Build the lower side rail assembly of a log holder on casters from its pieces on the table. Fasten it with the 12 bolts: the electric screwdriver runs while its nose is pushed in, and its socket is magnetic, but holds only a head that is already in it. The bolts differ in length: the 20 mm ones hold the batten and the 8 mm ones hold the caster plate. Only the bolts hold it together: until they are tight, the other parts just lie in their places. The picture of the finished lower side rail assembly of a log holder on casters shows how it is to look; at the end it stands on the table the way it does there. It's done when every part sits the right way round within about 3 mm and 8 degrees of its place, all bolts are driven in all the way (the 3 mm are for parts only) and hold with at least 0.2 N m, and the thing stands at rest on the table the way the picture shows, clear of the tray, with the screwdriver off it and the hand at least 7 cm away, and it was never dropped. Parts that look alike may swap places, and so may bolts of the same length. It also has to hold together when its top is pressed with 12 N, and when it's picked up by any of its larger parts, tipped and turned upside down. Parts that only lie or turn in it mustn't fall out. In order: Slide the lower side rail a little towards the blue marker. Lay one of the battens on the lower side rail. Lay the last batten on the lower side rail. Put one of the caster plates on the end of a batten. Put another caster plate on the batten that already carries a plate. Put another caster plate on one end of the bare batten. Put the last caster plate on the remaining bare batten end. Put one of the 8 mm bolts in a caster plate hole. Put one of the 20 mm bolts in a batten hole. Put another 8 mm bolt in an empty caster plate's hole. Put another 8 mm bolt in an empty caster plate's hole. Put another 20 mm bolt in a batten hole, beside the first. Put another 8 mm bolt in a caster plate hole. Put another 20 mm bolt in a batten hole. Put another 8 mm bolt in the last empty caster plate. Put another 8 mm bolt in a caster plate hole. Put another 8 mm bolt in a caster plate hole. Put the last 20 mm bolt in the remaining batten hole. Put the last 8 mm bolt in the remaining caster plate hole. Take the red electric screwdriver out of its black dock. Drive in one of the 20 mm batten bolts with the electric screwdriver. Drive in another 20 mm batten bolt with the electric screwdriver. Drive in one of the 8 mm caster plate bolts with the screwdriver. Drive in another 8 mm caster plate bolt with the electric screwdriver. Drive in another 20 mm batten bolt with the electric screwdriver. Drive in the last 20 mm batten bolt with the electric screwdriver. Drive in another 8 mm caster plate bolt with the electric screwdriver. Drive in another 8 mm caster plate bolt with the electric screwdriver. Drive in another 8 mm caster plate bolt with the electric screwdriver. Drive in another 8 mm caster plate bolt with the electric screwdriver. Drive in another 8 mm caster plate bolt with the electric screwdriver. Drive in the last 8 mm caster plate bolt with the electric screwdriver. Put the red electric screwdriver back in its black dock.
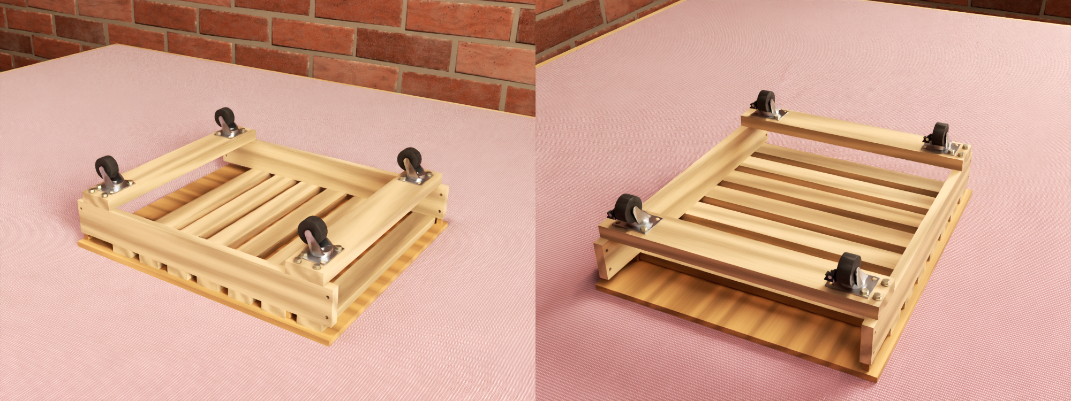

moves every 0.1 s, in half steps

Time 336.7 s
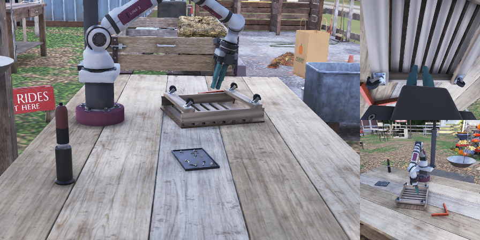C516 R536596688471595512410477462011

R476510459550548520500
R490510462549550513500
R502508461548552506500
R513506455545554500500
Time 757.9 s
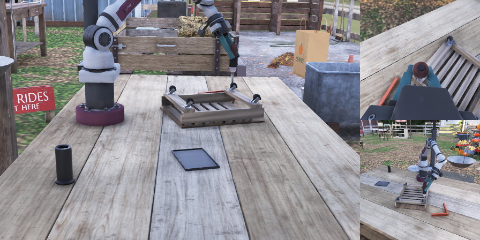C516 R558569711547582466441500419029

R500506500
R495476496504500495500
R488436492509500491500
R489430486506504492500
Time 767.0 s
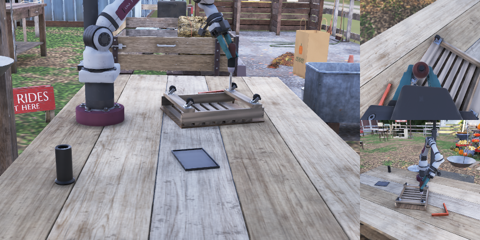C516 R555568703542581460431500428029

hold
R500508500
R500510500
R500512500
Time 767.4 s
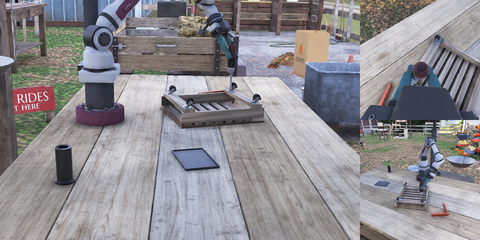C516 R555569703542581459431500428029

R501510498
hold
hold
hold
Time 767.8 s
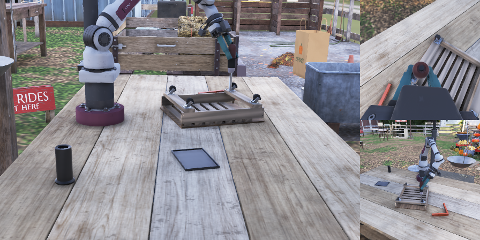C516 R555569703541582460431500428029

hold
hold
hold
hold
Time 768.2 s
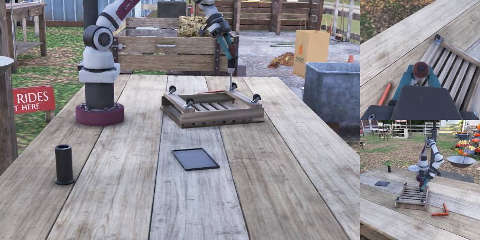C516 R555569703541582460431500428029

hold
R501510498
hold
R499508497
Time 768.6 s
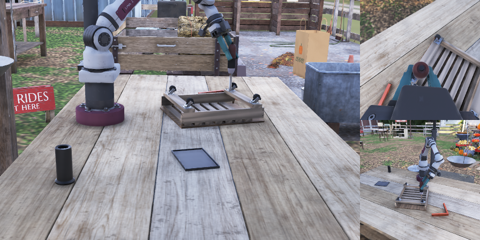C516 R555569703541582460430500428029

hold
hold
hold
hold
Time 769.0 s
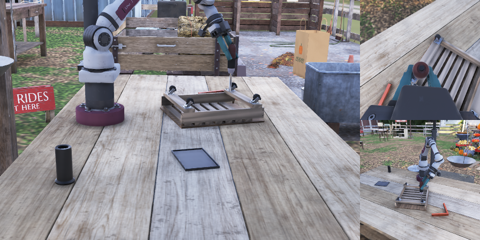C516 R555569703542582460431500428029

hold
hold
hold
hold
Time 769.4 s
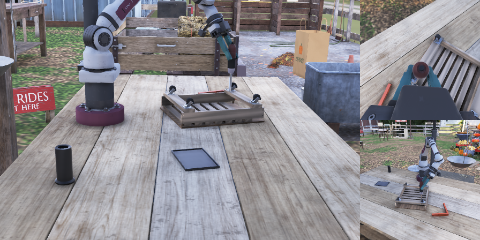C516 R555569703542582460431500428029

hold
hold
hold
hold
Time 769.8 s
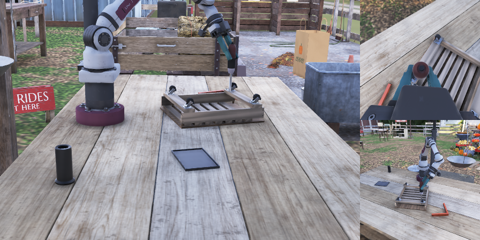C516 R555569703542582460431500428029

hold
hold
hold
hold
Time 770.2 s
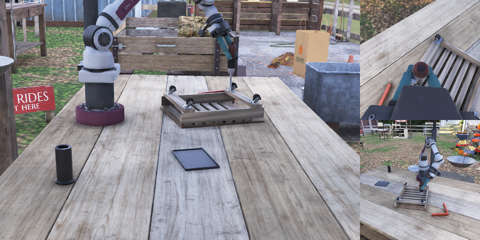C516 R555569703542582460431500428029

hold
hold
hold
hold
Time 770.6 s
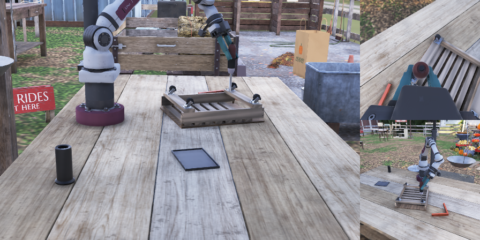C516 R555569703542582460431500428029

hold
hold
hold
hold
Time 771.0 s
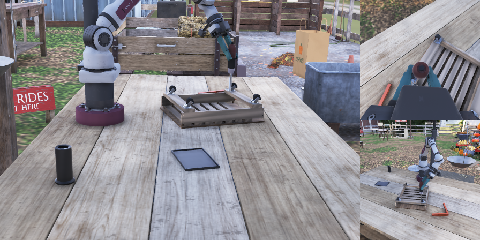C516 R555569703542582460431500428029

hold
hold
hold
hold
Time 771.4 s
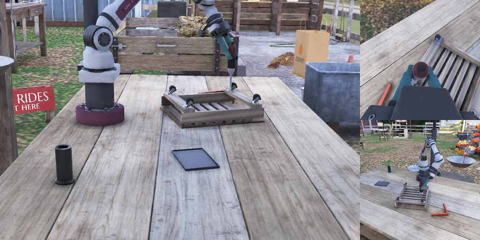C516 R555569703542582460431500428029

hold
hold
hold
hold
